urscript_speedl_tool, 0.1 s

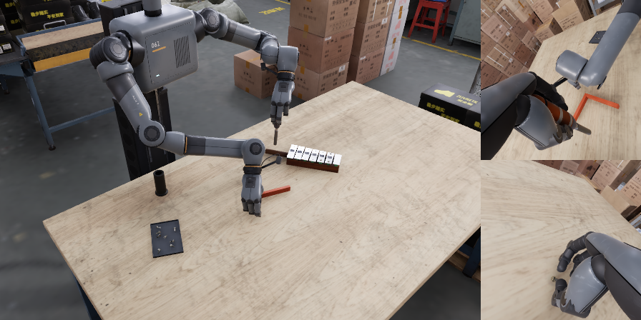R 55 980 1029, 13 99 -2, -24 1 -97, 3, tips 17 33 108, 25 60 109, 6 44 75, -13 40 66. L 129 747 1273, 0 100 0, 20 0 98, 21, tips 16 -27 123, 25 -65 124, 6 -65 125, -14 -43 56. Base. Camera 991, 0 59 81, 100 1 0

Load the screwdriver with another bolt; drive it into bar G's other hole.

speedl(in_tool([-0.012, 0.004, 0.040, 0.14, 0.38, 0.02]), a=5) # right
rq_move(248) # right
set_thumb([0.000, 0.000, 0.000]) # right
set_index([0.000, 0.000, 0.000]) # right
set_middle([0.000, 0.000, 0.000]) # right
set_ring([0.000, 0.000, 0.000]) # right
speedl(in_tool([0.000, 0.000, 0.000, 0.00, 0.00, 0.00]), a=5) # left
rq_move(238) # left
set_thumb([0.000, 0.000, 0.000]) # left
set_index([0.000, 0.000, 0.000]) # left
set_middle([0.000, 0.000, 0.000]) # left
set_ring([0.000, 0.000, 0.000]) # left
set_base([0.000, 0.000, 0.00])
